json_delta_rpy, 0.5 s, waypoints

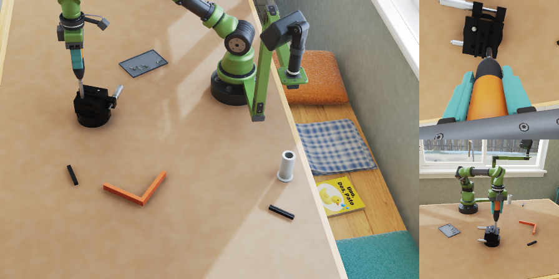R 505 104 237, 0 1 -100, 0 100 1, 36. Camera 364 1585 1354, -13 -70 -70, -99 14 4

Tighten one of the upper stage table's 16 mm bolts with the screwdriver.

{"arm": {"position": {"x": -0.3, "y": -0.4, "z": 3.3}, "rotation": {"roll": -0.5, "pitch": 0.5, "yaw": -0.1}, "grip": 0.00}}
